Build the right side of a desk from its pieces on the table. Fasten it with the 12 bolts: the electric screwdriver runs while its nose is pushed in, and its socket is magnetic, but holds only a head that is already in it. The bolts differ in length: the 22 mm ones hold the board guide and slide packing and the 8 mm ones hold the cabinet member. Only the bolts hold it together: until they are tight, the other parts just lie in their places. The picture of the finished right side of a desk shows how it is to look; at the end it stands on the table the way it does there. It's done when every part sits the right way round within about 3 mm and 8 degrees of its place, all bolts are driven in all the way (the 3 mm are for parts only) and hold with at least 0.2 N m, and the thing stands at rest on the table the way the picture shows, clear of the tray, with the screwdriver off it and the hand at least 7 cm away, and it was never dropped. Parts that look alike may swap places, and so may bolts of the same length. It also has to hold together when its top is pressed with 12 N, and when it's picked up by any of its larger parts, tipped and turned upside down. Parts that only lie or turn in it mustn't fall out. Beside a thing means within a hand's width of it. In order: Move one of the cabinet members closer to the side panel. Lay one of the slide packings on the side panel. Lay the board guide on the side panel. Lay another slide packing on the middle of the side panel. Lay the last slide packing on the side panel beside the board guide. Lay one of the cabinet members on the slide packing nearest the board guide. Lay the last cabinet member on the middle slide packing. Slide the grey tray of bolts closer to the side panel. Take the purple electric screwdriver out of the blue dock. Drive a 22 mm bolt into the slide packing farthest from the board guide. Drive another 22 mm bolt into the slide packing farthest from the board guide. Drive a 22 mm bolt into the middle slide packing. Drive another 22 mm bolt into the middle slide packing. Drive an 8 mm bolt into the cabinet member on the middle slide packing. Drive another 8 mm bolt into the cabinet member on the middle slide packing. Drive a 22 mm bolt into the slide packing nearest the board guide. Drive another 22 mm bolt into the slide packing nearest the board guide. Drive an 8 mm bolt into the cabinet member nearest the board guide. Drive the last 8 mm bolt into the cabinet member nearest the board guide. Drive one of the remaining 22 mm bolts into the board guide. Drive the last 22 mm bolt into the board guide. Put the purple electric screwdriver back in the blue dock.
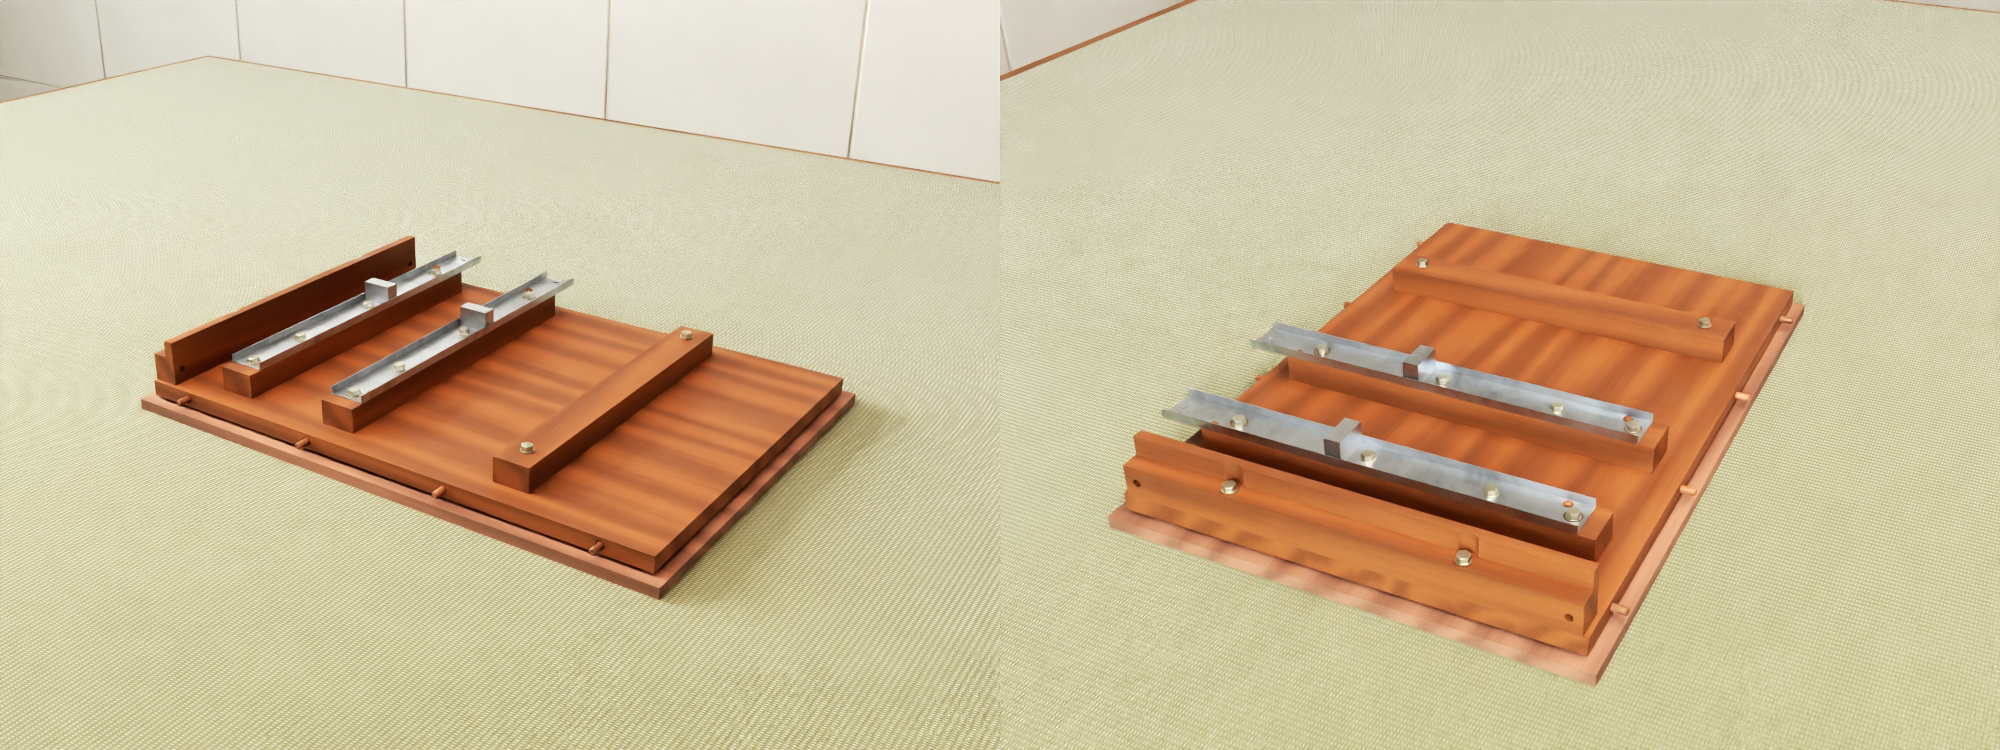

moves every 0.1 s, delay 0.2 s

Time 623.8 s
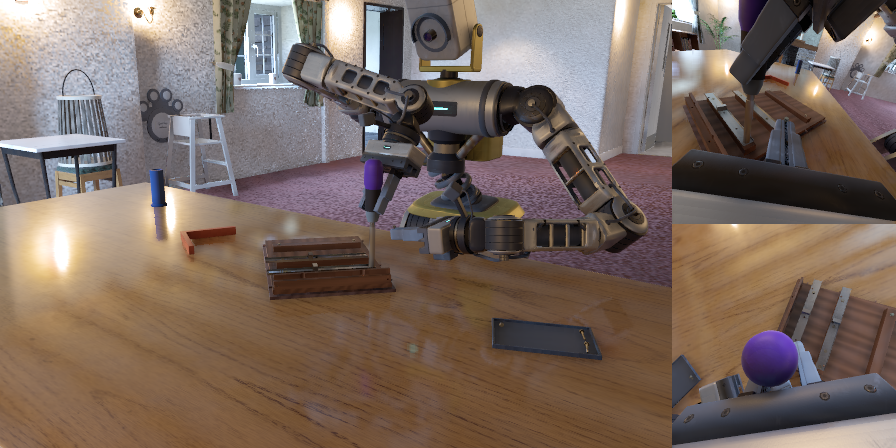C515 R517562506461585464433501575029e485498570 L529576515421516560560500580002e636572515

hold
hold
hold
R500503501
R500488501
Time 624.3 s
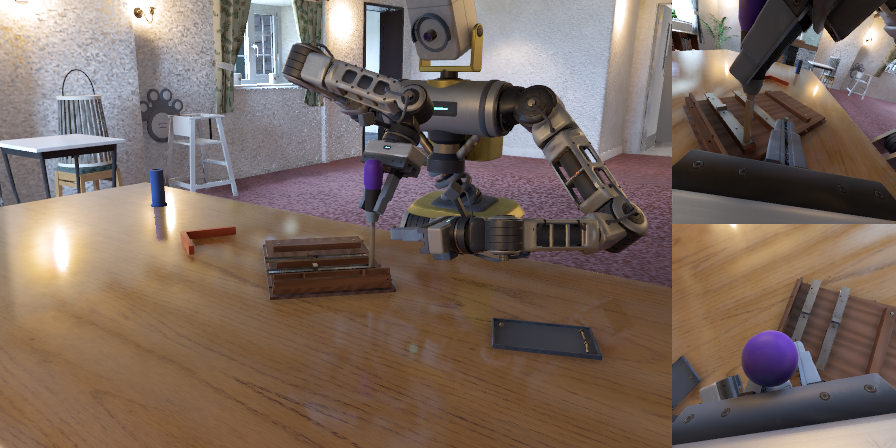C515 R517562506461585465434501575029e485498570 L529576515421516560560500580002e636572515

R501472501
R502470501
R504480502
R509482505e507488503
R516477509 Le501499498
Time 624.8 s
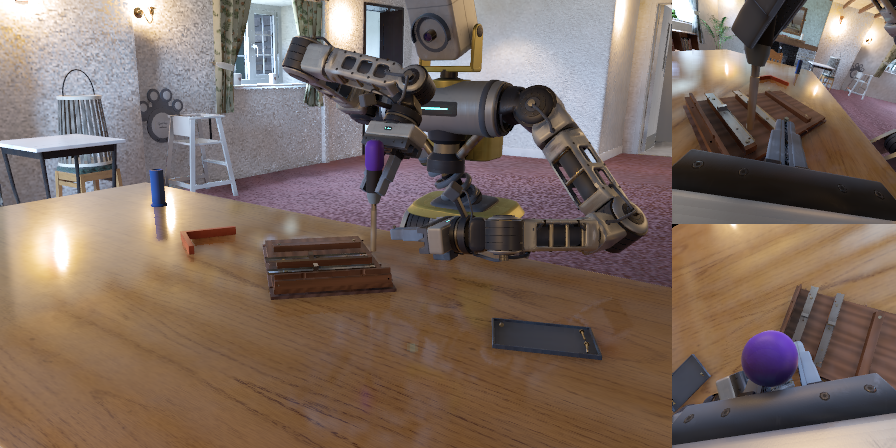C515 R518552507461585466434500575029e485493572 L529576515421516560560500580002e636572515

R519474512
R518475512
R515483511
R511491509
R506498505
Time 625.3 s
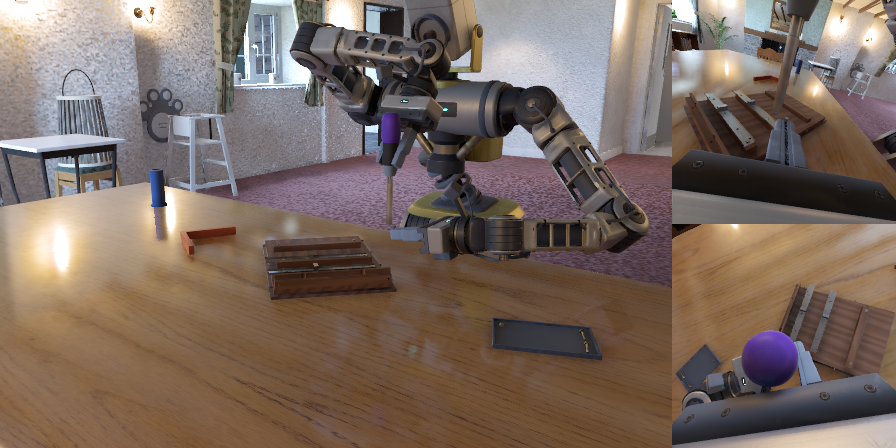C515 R527540512461585465434500575029e490486574 L529576515421516560560500580002e636572515

R502502502
R500502501
hold
hold
R500500500
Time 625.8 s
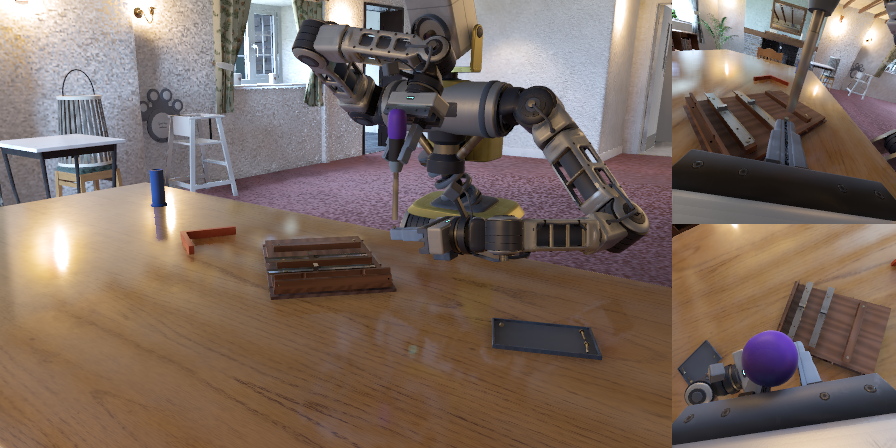C515 R528540514461585465434500575029e491486574 L529576515421516560560500580002e636572515

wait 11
L500498500
L500496500
L500496500
L501497500
L501498500
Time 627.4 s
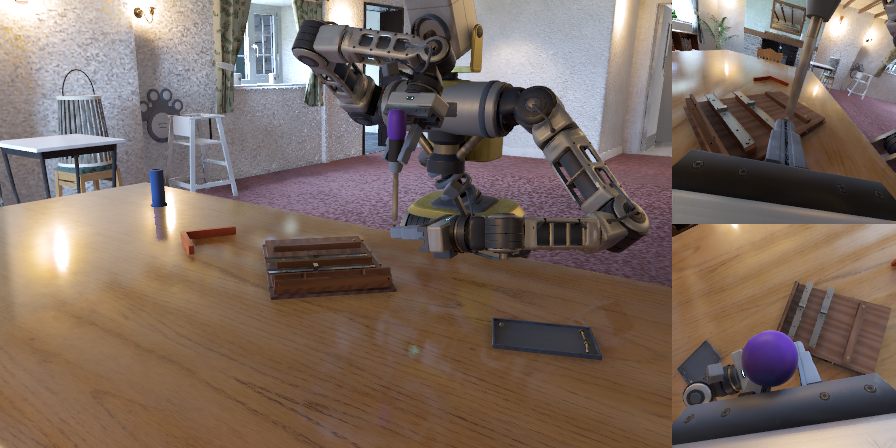C515 R528541514461585465434500575029e491486573 L529574515421516560560500580002e637571514

L501498500
hold
L500498500
hold
L500498500
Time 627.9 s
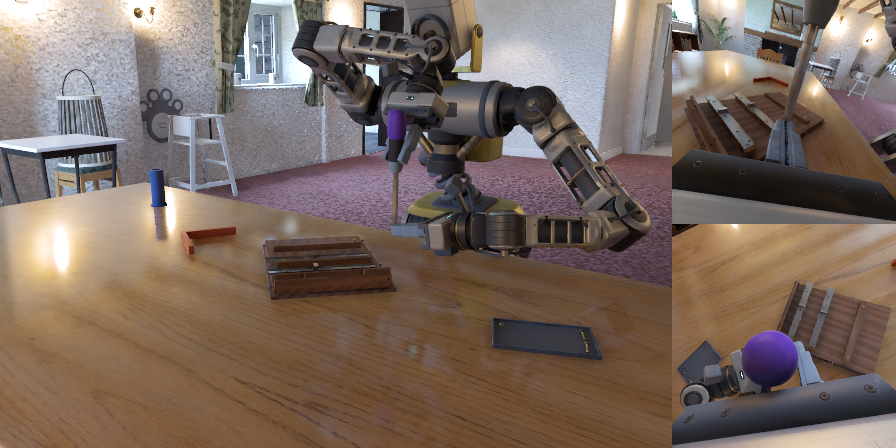C515 R528541514461585465434500575029e491486573 L529573515421516560560500580002e637571514

L500498501
L500497501
L500497501
L500496500
L499496500
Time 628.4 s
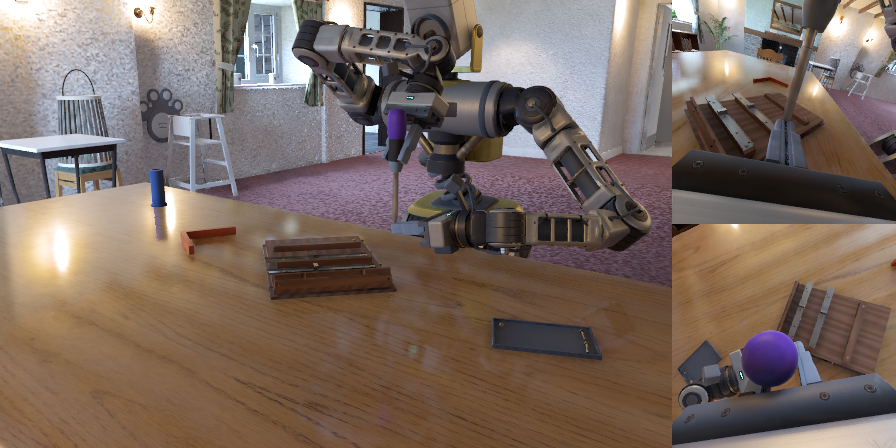C515 R528540514461585465434500575029e491486574 L529573515421516560560500580002e637571514

L499495500
L499495500
L500495500
L500495500
L500495500
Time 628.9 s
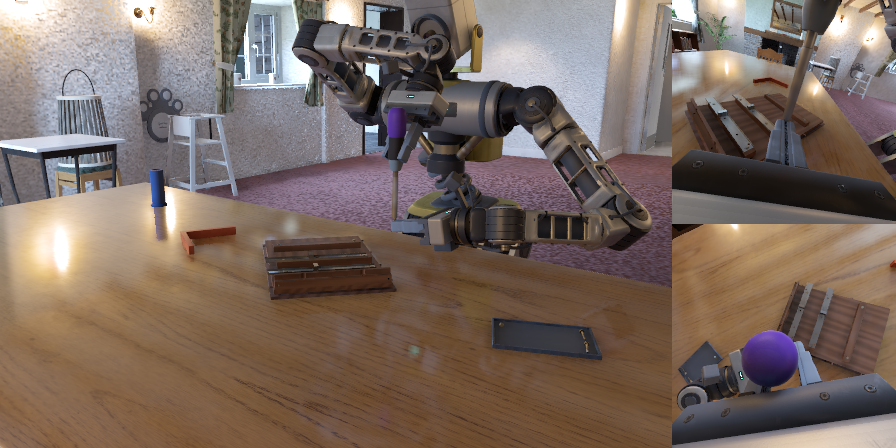C515 R528540514461585465434500575029e491485574 L529571515421516560560500580002e637570513

hold
L500496500
hold
L500498500
L500500500
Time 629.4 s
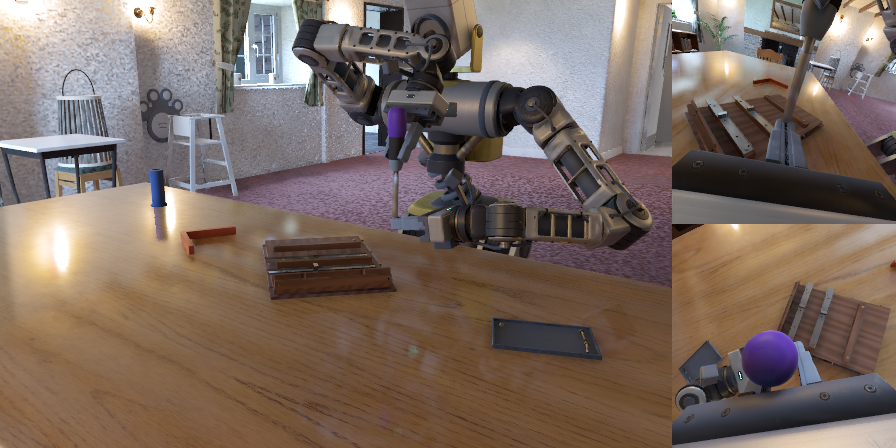C515 R528540514461585465434500575029e491485574 L529570515421517560561500580002e637570513

L500502500
L500503500
L500503500
hold
hold
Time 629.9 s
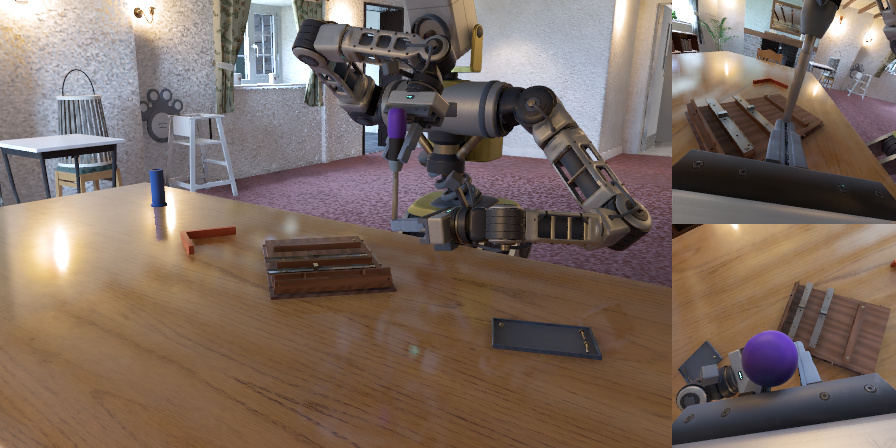C515 R528540514461585465434500575029e491486574 L529571515421516560560500580002e637570513

hold
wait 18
L500501500500500500514
L500501500500500500508
L500501500
hold
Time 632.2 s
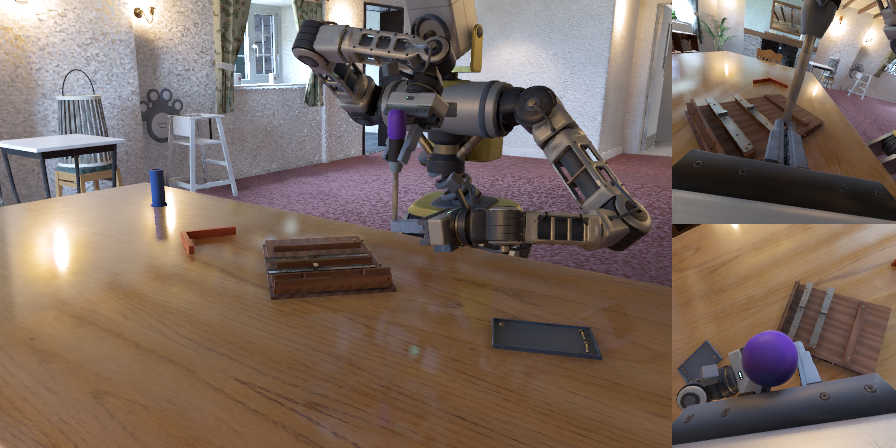C515 R528541514461585465434500575029e491486573 L529572515421516560560500580010e637571514

hold
L502500499
L504500497
R500497500 L507499495498500501500
R500496500 L508500493495501502500
R498495500 L509501491490503503500
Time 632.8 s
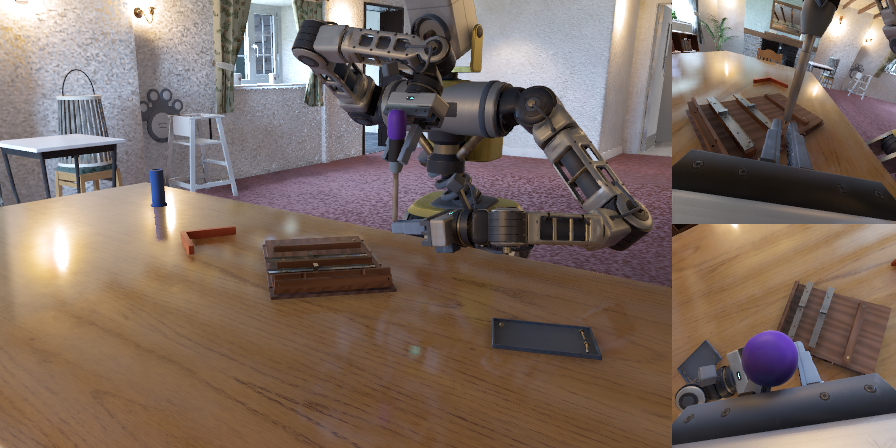C515 R528540514461585465434500575029e491486574 L531572514421516560560501580010e638570514

R495496499 L510503489484504505500
R489501495 L510504488477506508500
R482508491 L509505488472508510500
R474517487 L508507487469509511500
R470522486 L509507486468511511500
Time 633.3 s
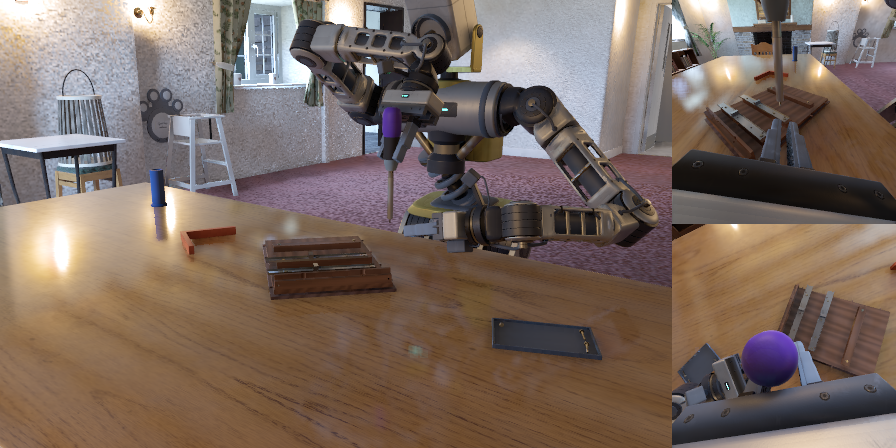C515 R523541512461585466434500575029e488487574 L536574508424528559565535567010e639568512

R471524488e486513503 L509506486468513511500
R475523490 L508505486469514511500
R481518492 L509505487470515510500
R488513495 L510504487470516509500
R495507498 L509504487471517509500
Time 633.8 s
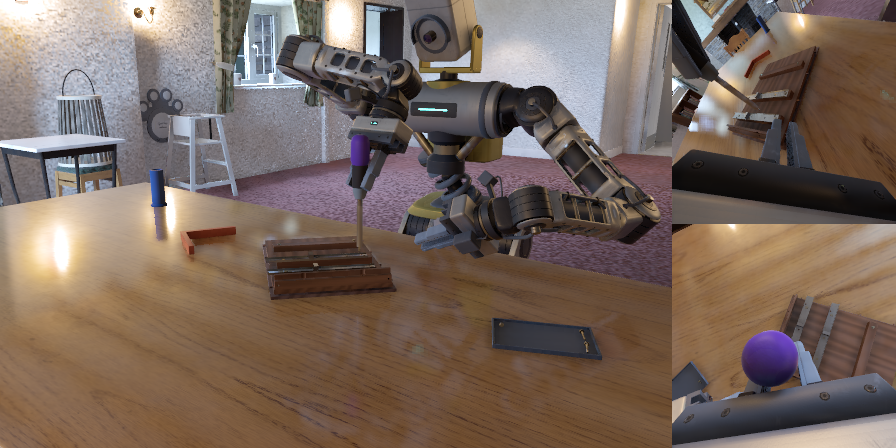C515 R509553505461585466434500575029e481494575 L541577500431547554564575516010e638565509

R500503500 L509504486471518509500
R501501500 L510504487472520509500
L510504487472521508500
L509505487473522507500
L509505486474523506500
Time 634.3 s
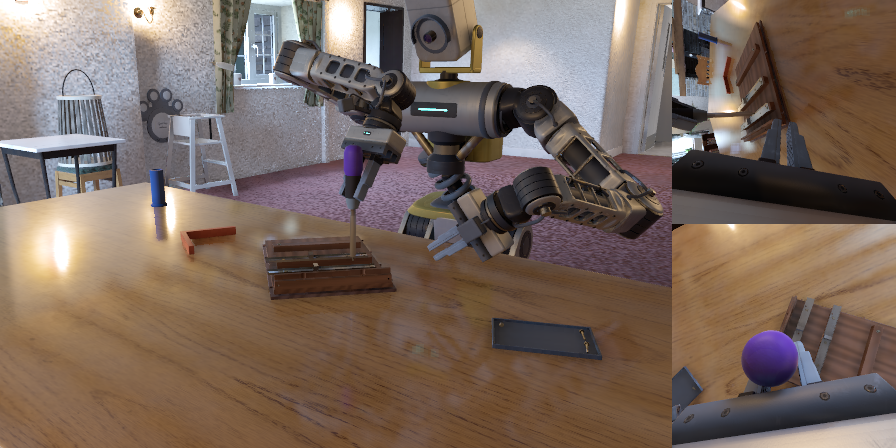C515 R508556505461585465434500575029e480496575 L546579493440565547545576453010e637562506

L509506487475524506500
L509505487476525505500
L509504487476526504500
L510505486477527504500
L510505486478528504500
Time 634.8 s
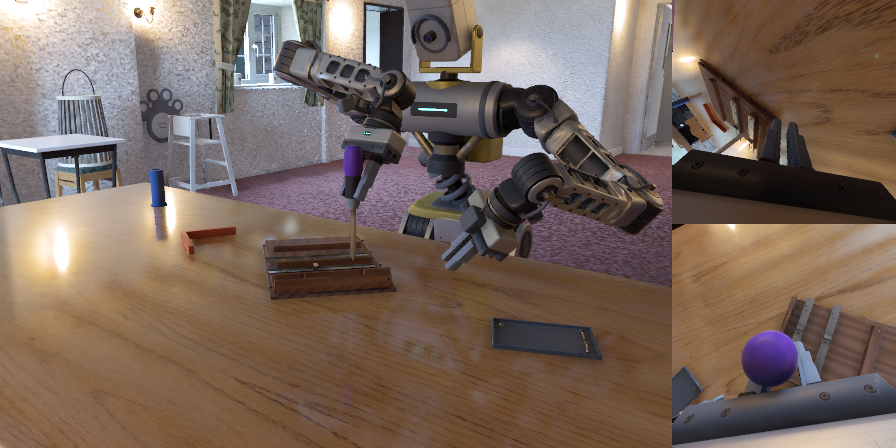C515 R508556505461585465434500575029e480496575 L551582486452579538505545411010e635559503

L510504486479529503500
L510504486480530502500
L510505486481530501500
L510504486482530500500
L510503486483531499500
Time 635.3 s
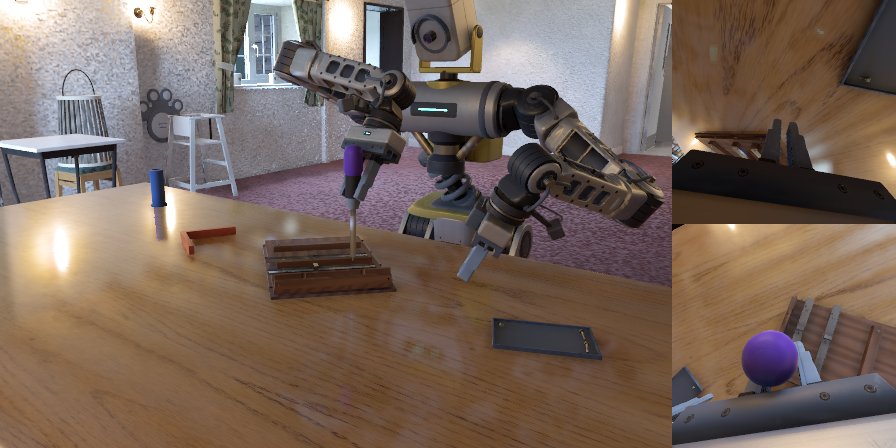C515 R508556505461585465434500575029e480496575 L557585478466590527453508412010e634555501

L510503486484532499500
L510504486485532498500
L510503486486533497500
L510502485487533496500
L511503485489533495500
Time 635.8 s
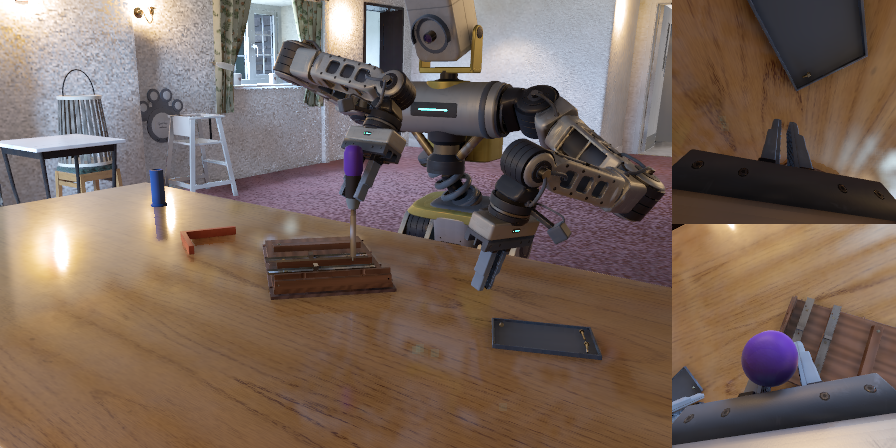C515 R508556505461585465434500575029e480496575 L562586470482597515411490456010e632551498

L511504486490533495500
L509504487491530495500
L507504489493526495500
L505505491495519496500
L503506494497512497500
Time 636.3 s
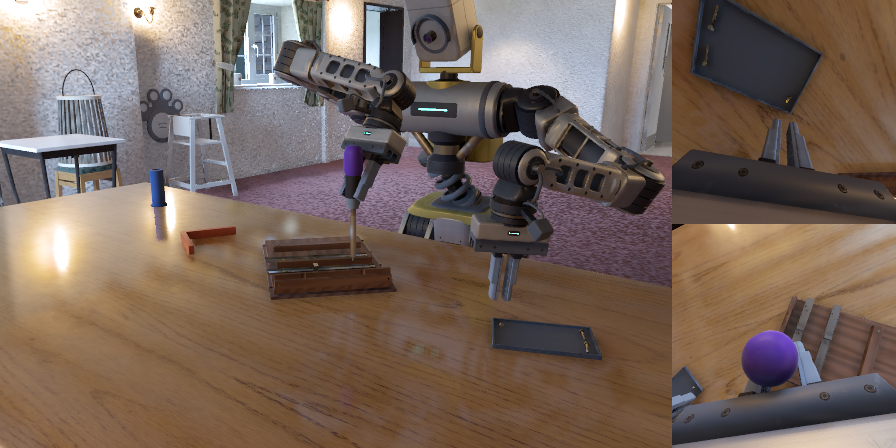C515 R508556505461585465434500575029e480496575 L567588463497600503401497513010e630548496

L502504497498506499500
L500503499
hold
hold
hold
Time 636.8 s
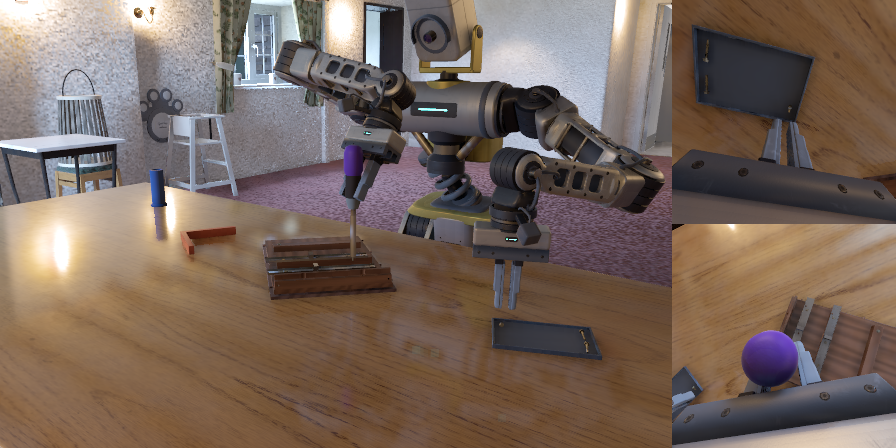C515 R508556505461585465434500575029e480496575 L568591461500600500403500525010e630548496

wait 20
R501501501 L499501498500500501500
R501504501 L498502496501499503504
R501504501 L497503494502498506500
R502503501 L497504492502497507500
R501503501 L497505492502497506500
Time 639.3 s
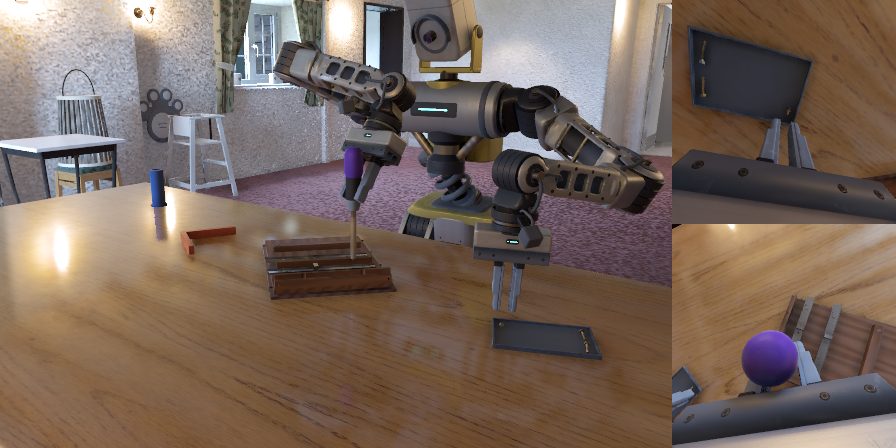C515 R508557505461585465434500575029e480497575 L567591459495600501403495523014e630549496

R500503501 L497507493501498505500
R500502500 L498507496500499504500
R501501500 L500506499500499502503
R500501499 L500505500
R499501499 L499504500500500500495
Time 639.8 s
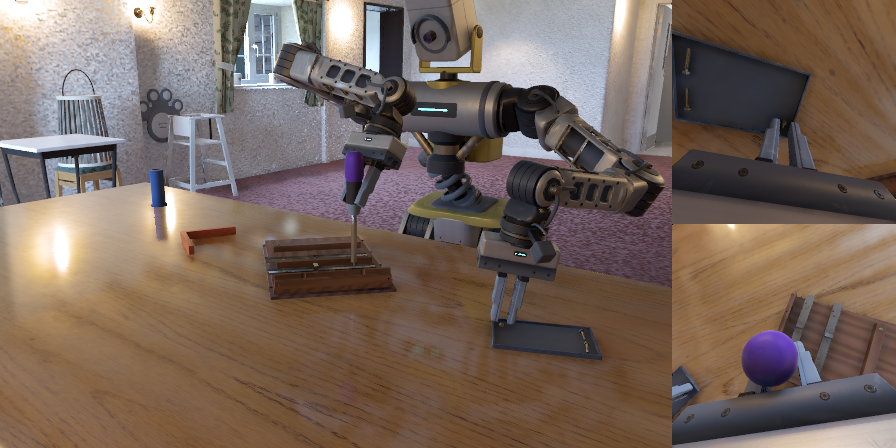C515 R509559505461585465434500575029e480497574 L566595456487599503403486519017e631550497

R499501499 L499503500
R500501500
R500501500
R500501500 L500500500500500500496
R500501500
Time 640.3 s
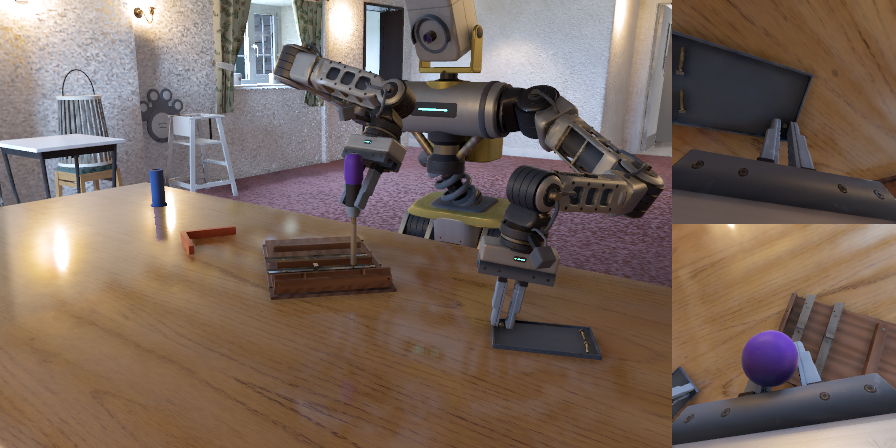C515 R508560505461585465434500575029e480498574 L566596456487599503403486519012e631550497

R500502501 L501501500500500500497
R500503501
hold
R500503500 L500500499
L501500498
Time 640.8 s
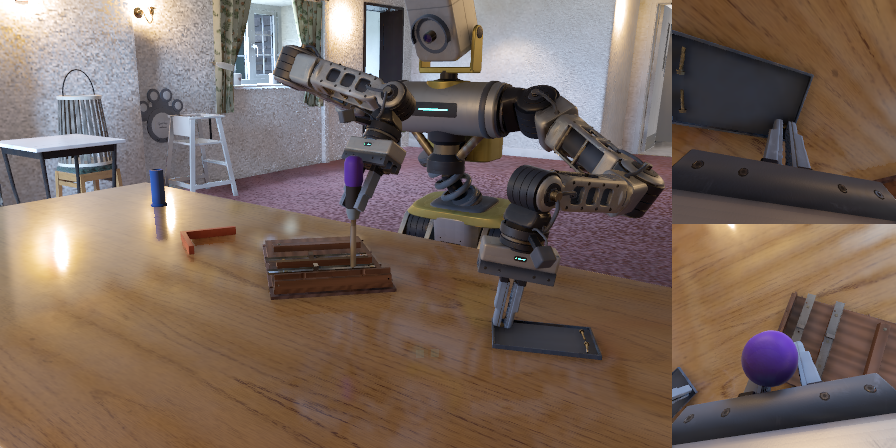C515 R508561505461585465434501575029e480498574 L566596456486599503403486519006e631550497

R500503500 L502500497
L503500496
L503499495
L502499495
L501499497
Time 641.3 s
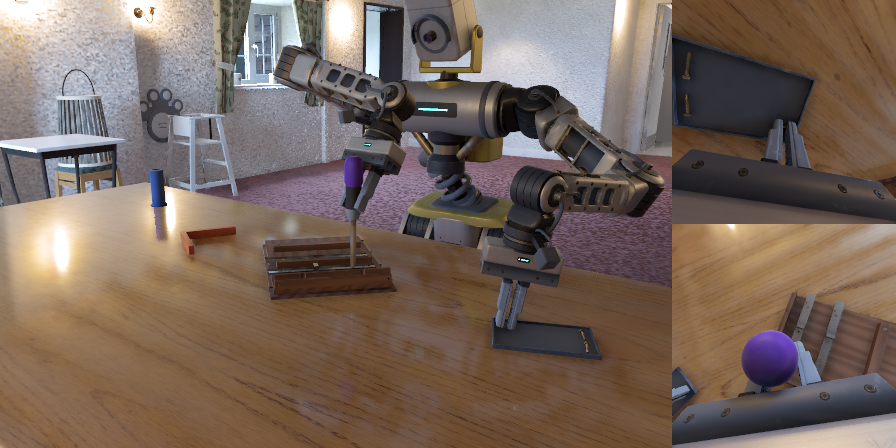C515 R508561505461585465434500575029e480499574 L567596455487599503403486519006e631550497

L501500498500500500505
L501501499
hold
hold
hold
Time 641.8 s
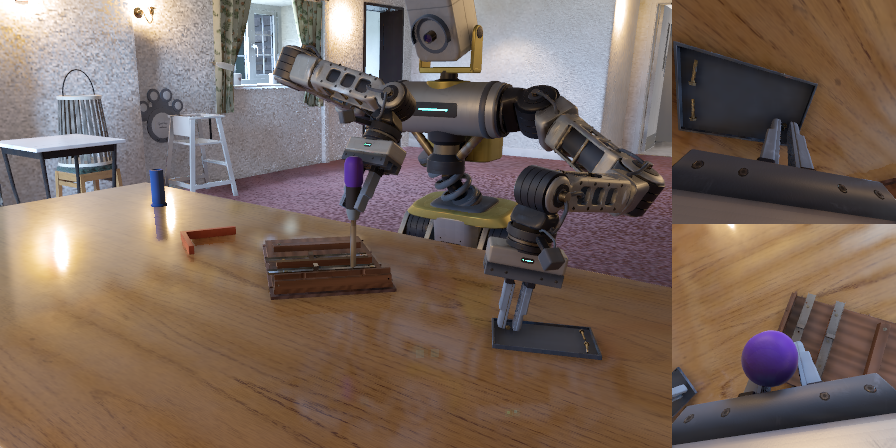C515 R508561505461585465434500575029e480499574 L568596454486599503403486519011e631550497

L500499501
L500497501
L500495502500500498500
L500494504499500497500
L501494506499500496500
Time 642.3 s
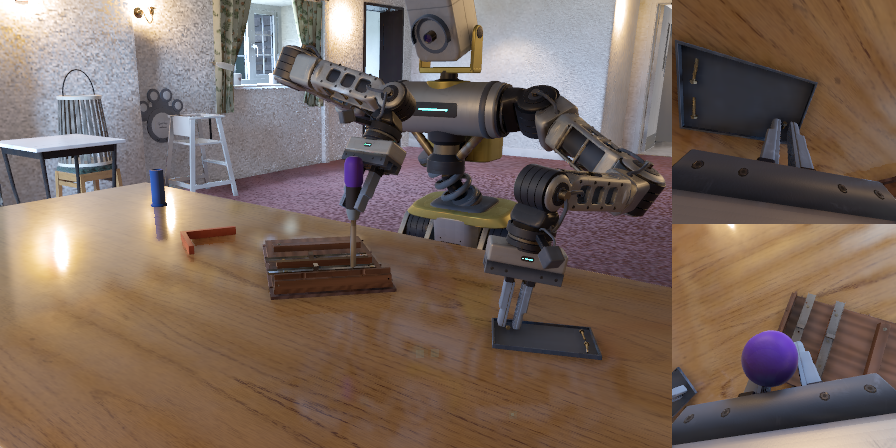C515 R508561505461585465434500575029e480499574 L568595454488599503403487519011e631549497

L502494506499500494500
L501494506498500494500
L501495507498500495500
L502497505499500496500
L501498503500500497500
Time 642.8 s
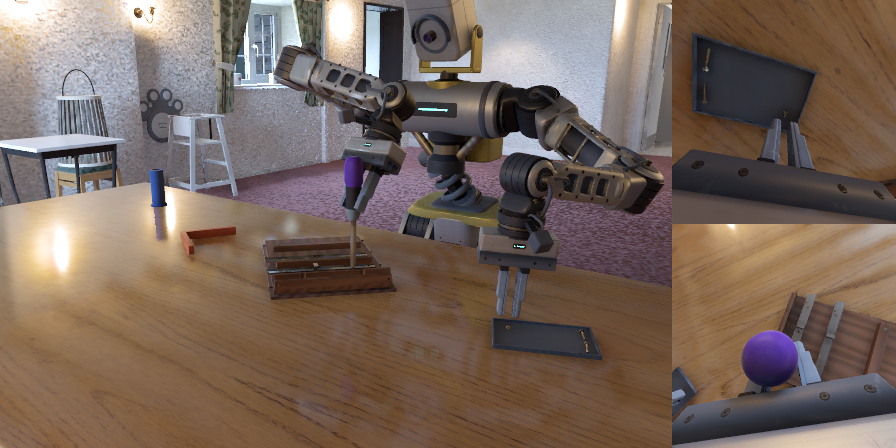C515 R508561505461585465434500575029e480499574 L569591458497600500402497520011e630548496

L500499502
hold
hold
hold
hold
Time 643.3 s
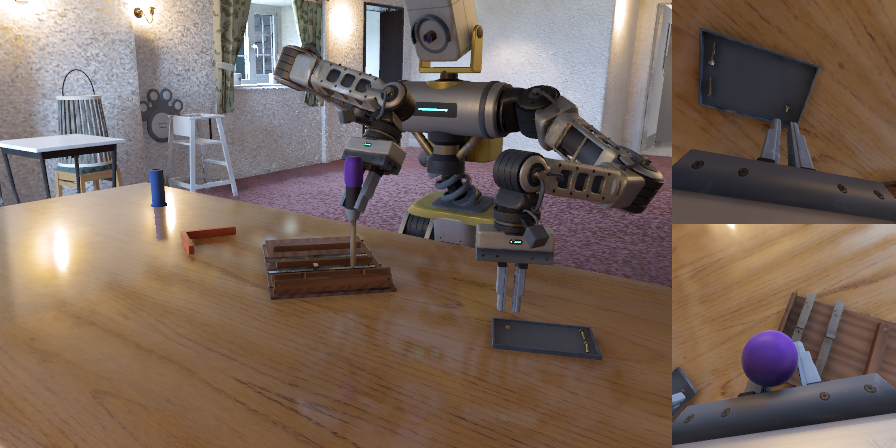C515 R508561505461585465434500575029e480499574 L569591459500600500402500520011e630548496

hold
hold
hold
hold
hold
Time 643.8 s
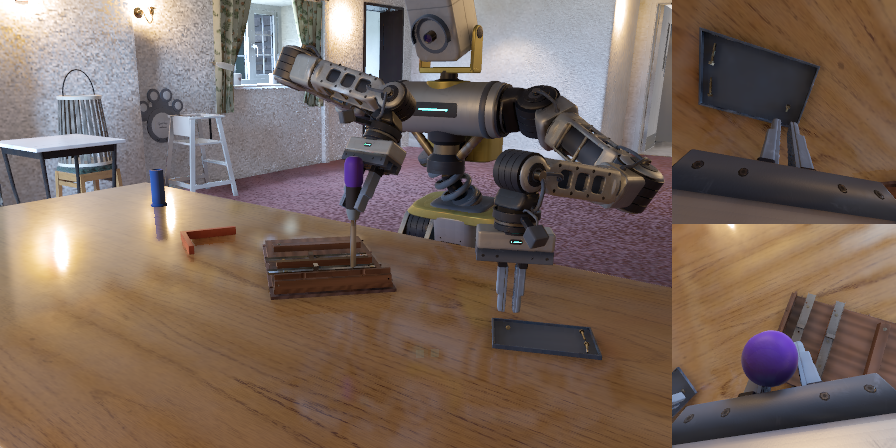C515 R508561505461585465434500575029e480499574 L569591459499600500402500520011e630548496

hold
hold
hold
hold
hold
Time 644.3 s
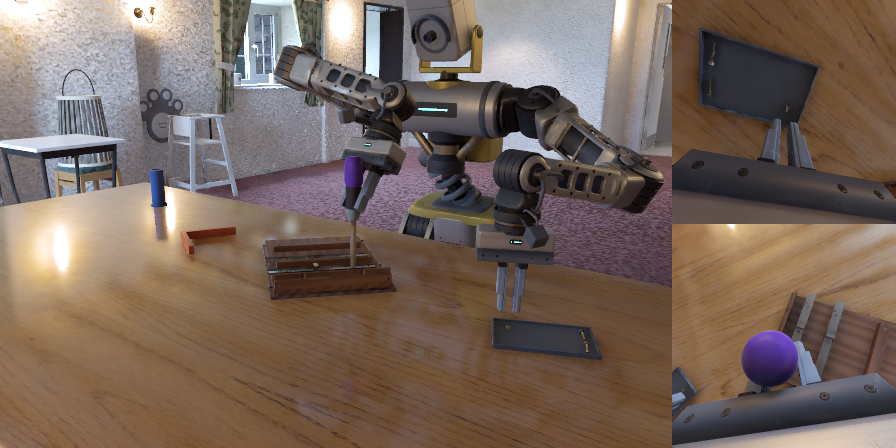C515 R508561505461585465434500575029e480499574 L569591459499600500402500520011e630548496

hold
hold
hold
hold
hold
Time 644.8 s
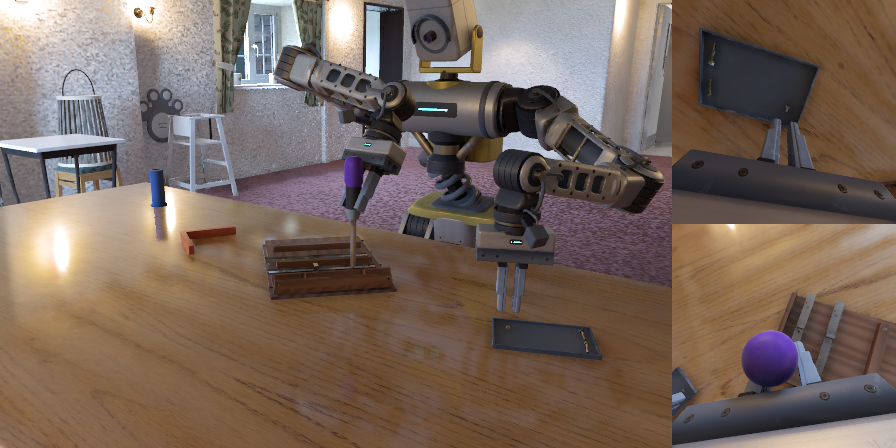C515 R508561505461585465434500575029e480499574 L569591459499600500402500520011e630548496

hold
hold
hold
L500501498500501500500
L499503496500502500500
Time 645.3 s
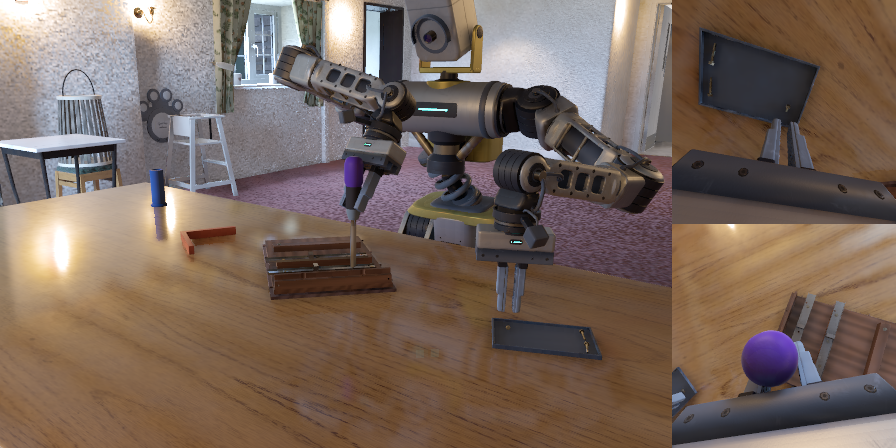C515 R508561505461585465434500575029e480499574 L569591459499600500402500520011e630548496

L498504495500503500500
L499505495500503500500
L499505497500502500500
L500506498
L500506499500501500500
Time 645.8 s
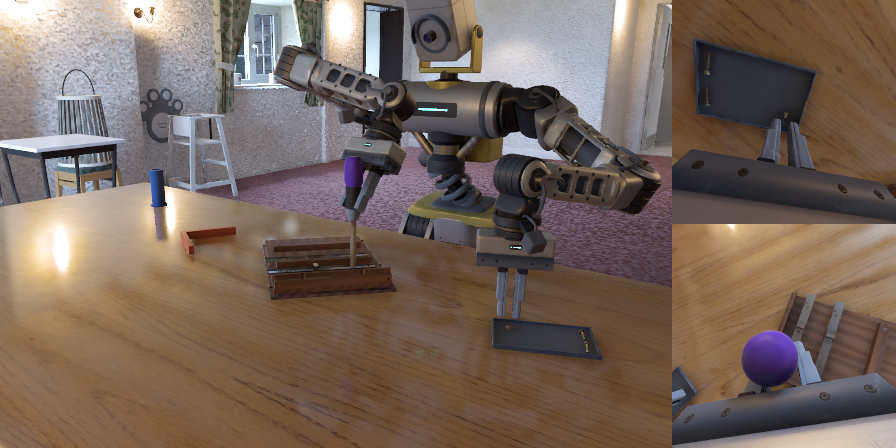C515 R508561505461585465434500575029e480499574 L569593457499600500403499524011e628548496

L499505499
L499504500
L500503500
L501503499
L501503499
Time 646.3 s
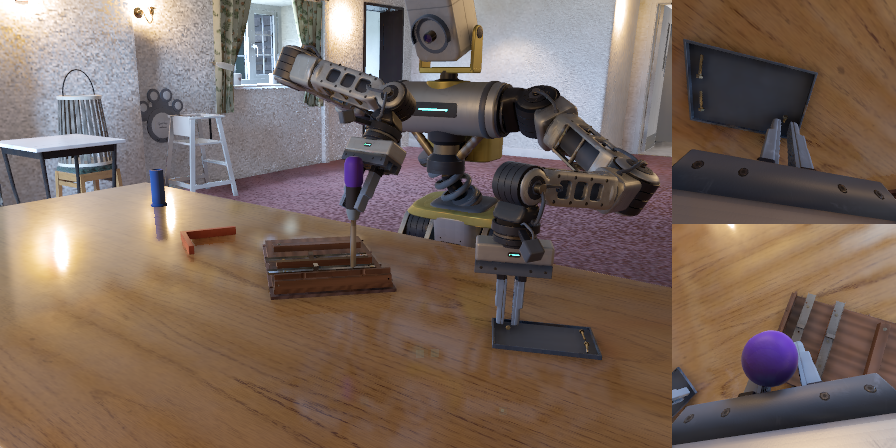C515 R508561505461585465434500575029e480499574 L568595456499600500403499525011e628549496

L500503500
L500503500
hold
L500502500
hold
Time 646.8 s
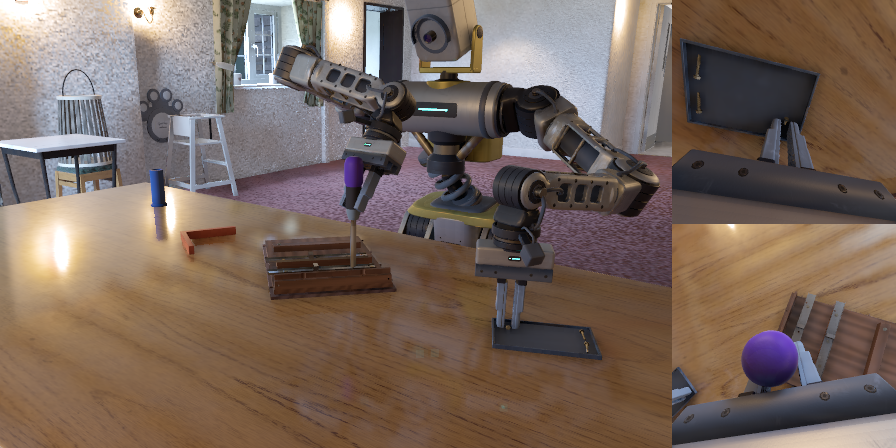C515 R508561505461585465434500575029e480499574 L569597456499600500403500525011e628550496

hold
hold
hold
hold
hold
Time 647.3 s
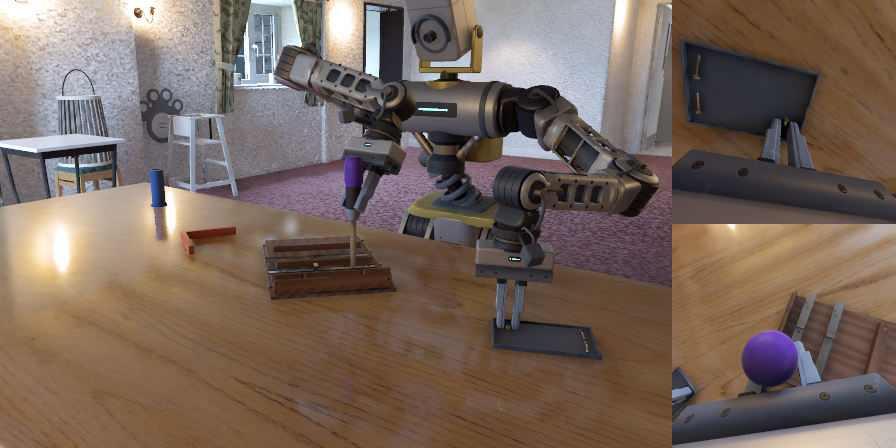C515 R508561505461585465434500575029e480499574 L569597456499600500403500525011e628550496

hold
hold
hold
hold
hold
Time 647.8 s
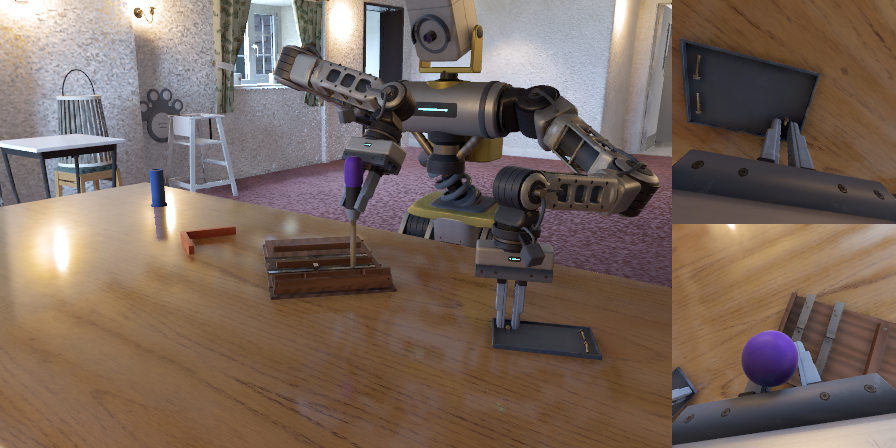C515 R508561505461585465434500575029e480499574 L569597456499600500403500525011e628550496

hold
hold
hold
hold
hold
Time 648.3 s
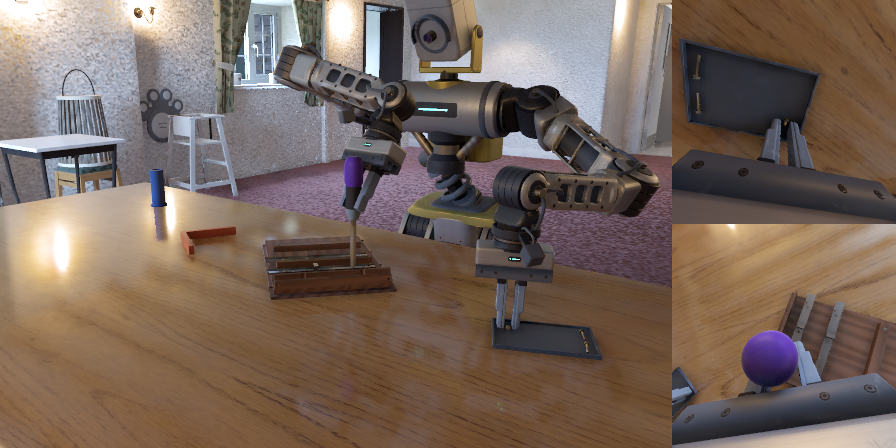C515 R508561505461585465434500575029e480499574 L569597456499600500403500525011e628550496

L500501500500500500489
R500504501
R500505501
hold
R500504501
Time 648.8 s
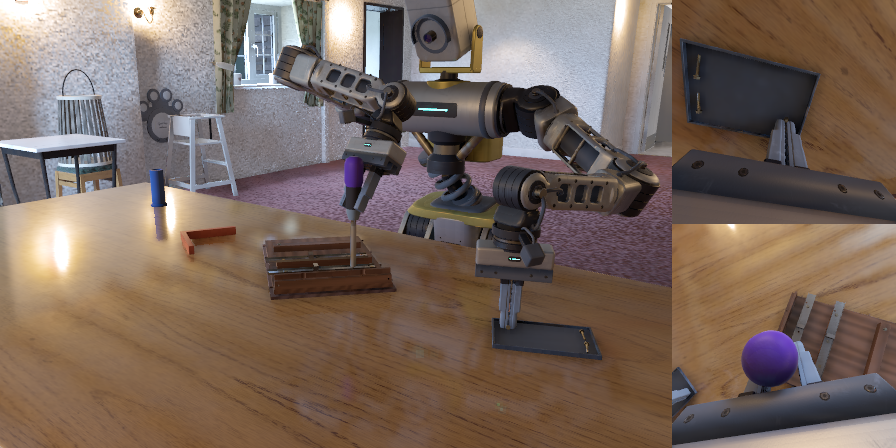C515 R508561505461585465434501575029e480499574 L569597456499600499403500525002e628550496

Re501498499
R500505500 L500500500
L500497500
R500505501 L499492501500499500500
L499484502501497500500
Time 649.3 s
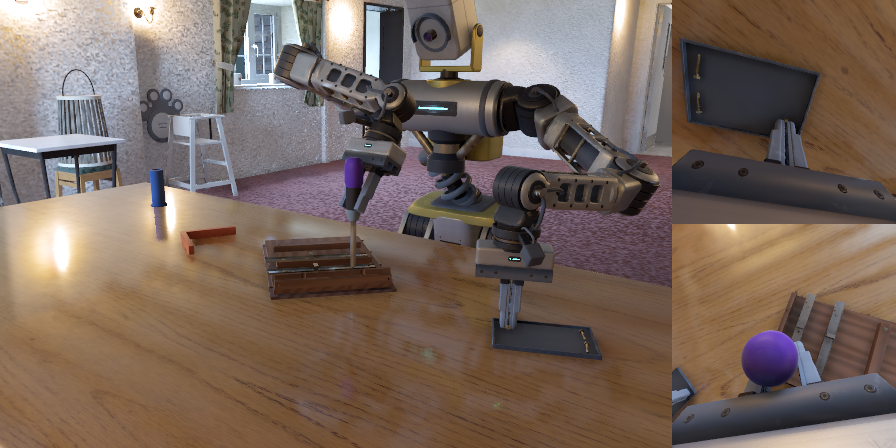C515 R508561505461585465434500575029e480498574 L569596456500600500403500525002e628549496

L498476504502493501500
L494467506503488503500
R500505501 L491461509505483504500e497487494
L489458511507477504500e499479492
R500504500 L488457513508473505500e502473492
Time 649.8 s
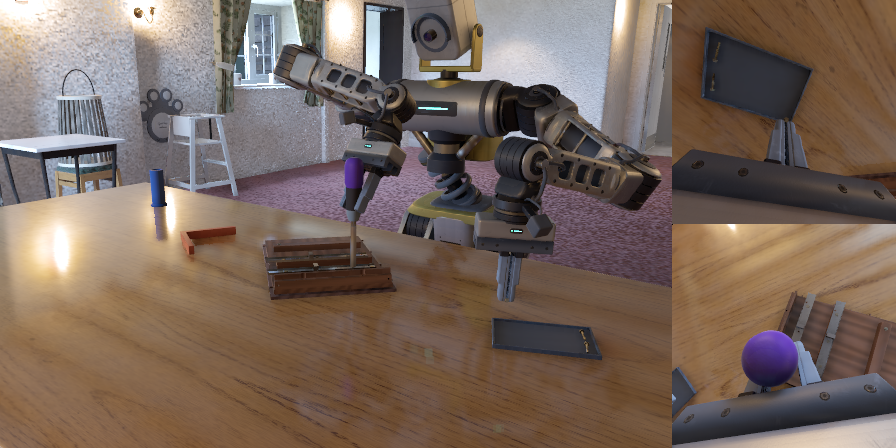C515 R508562505461585464434501575029e480498574 L566581459495600504400495507002e628545495

L486457515509470505500e502471494
L486458515511469505500e500474495
L487461514513468504500e500480496
L489464513514467503500e500483497
L488465514515467502500
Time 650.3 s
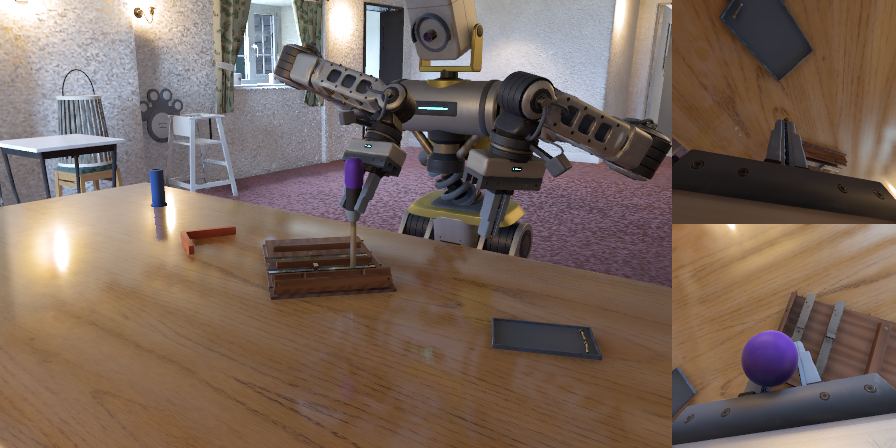C515 R508562505461585465434501575029e480499574 L559558467481597515413491451002e628531491

R500504501 L487467515516467502500
L487471516517468501500
L488473515518468500500
R500504500 L489478515520469499500
L489482514521470498500e503496501
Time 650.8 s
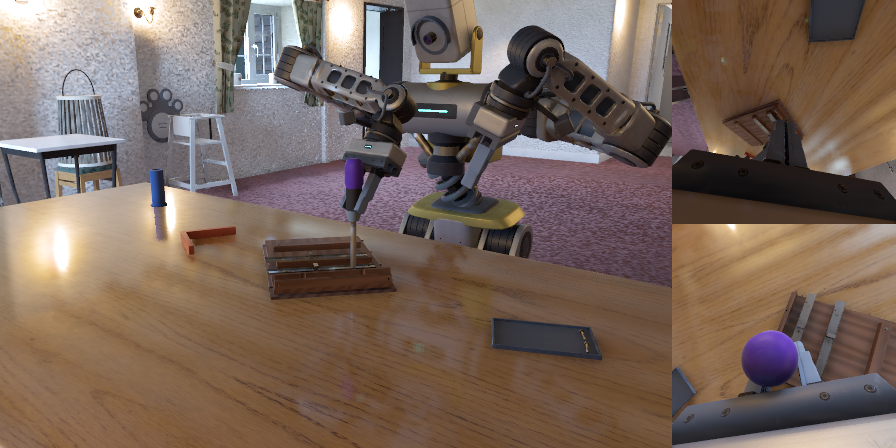C515 R508562505461585465434501575029e480499574 L553541475465589527458511410002e627527491

L489485513521471497500
L490488513522471497500
R500505500 L490492513523472496500
R500505500 L490495513524473495500
R500505501 L490499514525474495500
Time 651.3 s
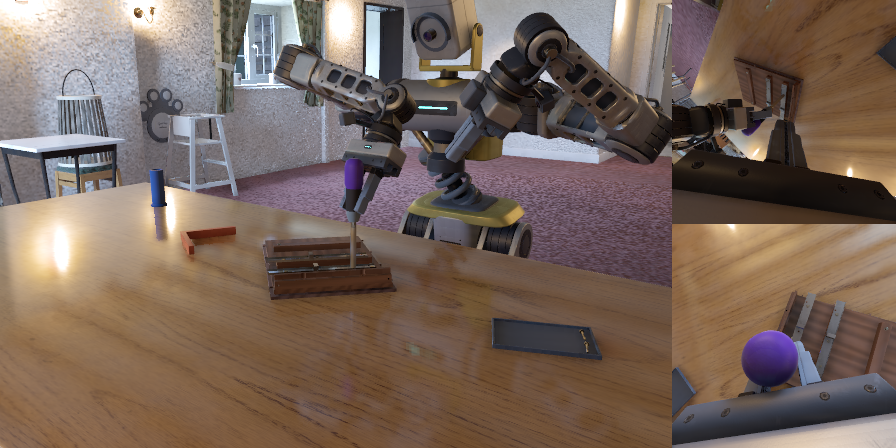C515 R508562505461585465434500575029e480498574 L547533483450578539511549414002e629526491

L491502515526475494500
L492505515527477493500
L491509515528478493500
L491513516528478492500
L491516516529480491500
